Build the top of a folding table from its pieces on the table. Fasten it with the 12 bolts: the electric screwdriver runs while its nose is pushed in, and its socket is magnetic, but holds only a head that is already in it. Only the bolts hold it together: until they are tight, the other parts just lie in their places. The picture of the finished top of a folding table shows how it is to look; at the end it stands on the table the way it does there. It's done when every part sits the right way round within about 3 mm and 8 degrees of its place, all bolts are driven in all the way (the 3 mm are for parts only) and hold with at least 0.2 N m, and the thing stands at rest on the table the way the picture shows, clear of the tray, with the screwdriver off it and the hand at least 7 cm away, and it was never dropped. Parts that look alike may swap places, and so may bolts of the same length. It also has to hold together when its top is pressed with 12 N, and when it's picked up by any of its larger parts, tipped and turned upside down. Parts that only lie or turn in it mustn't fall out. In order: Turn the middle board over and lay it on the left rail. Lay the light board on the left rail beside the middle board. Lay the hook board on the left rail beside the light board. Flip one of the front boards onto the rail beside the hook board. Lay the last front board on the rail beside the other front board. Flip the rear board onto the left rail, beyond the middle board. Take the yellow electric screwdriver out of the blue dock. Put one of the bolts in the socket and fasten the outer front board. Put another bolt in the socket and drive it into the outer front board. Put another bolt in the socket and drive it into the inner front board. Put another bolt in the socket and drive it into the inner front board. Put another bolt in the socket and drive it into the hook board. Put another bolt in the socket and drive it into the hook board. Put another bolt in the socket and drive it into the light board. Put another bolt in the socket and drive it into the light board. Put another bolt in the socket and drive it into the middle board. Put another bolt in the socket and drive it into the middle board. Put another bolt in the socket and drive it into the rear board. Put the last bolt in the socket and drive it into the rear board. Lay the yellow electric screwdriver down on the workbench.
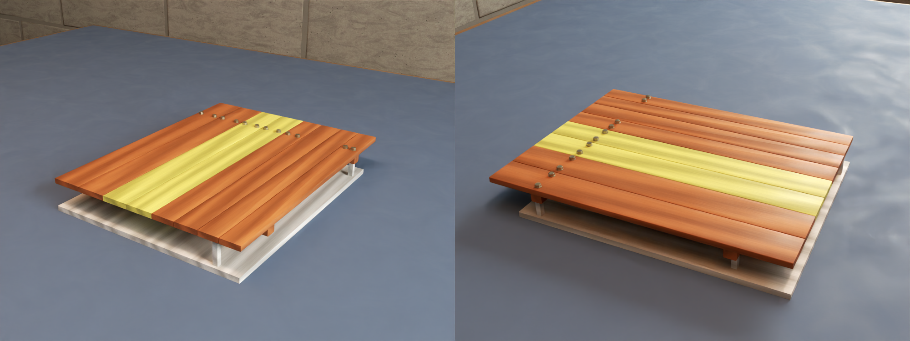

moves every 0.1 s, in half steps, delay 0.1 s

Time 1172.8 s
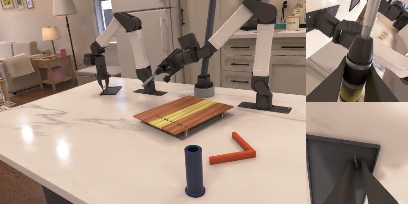C519 R425597607502600493402501478014 L502566552443533575447416497031

hold
R501502501
R501494501
R501486499
R497476494501500501500
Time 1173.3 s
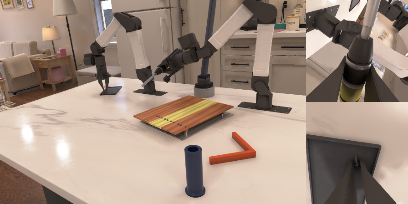C519 R425597606503600493403502477011 L502566551443533575447416497031

R496472493
R497476492
R499484493501490501500
R500492497500472503500
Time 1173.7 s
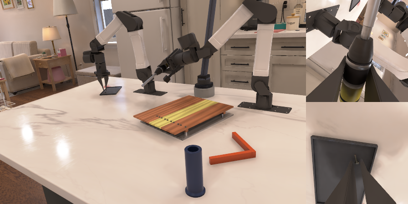C519 R425593605503600493403501477011 L502566551443533575447416497031

R499494499500446506503
R500498500499422504500
R501500499499406504497
R500500500499400504500
